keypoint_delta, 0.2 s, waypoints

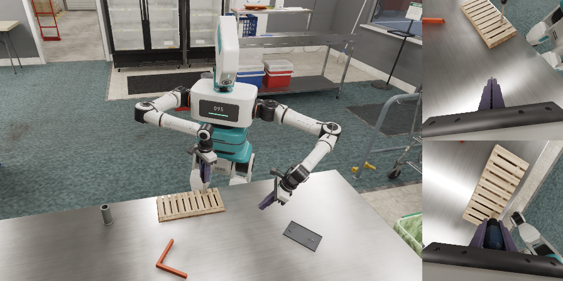R -7 901 1040, 0 100 0, -55 0 83, 30. L 261 953 907, -46 88 14, 19 -5 98, 2. Base. Camera 1035, 2 55 83, 100 -3 0

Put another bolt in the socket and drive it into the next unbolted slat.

R500504500483499525517499475 L464506517474482503475481512 B500500500
